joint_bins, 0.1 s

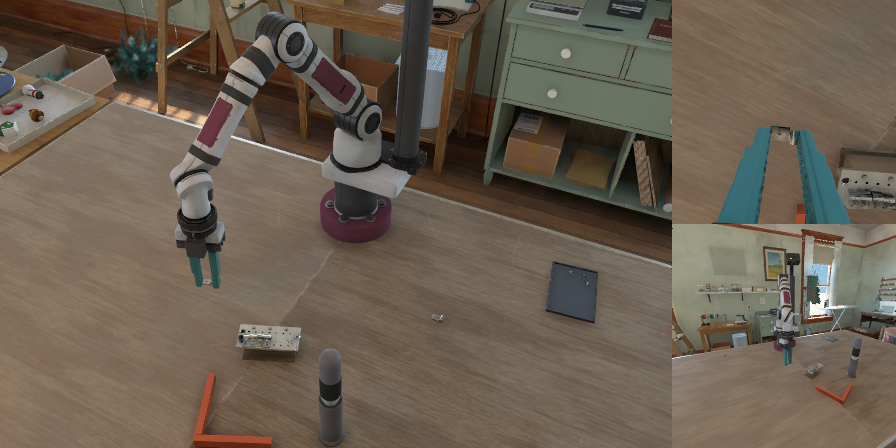R joints 18 33 103 -13 48 -51, 394 -132 859, 4 -2 -100, -36 93 -3, 23. Camera 989 458 1718, -66 -34 -67, -45 89 -1

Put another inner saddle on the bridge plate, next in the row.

121 127 129 128 128 107 48
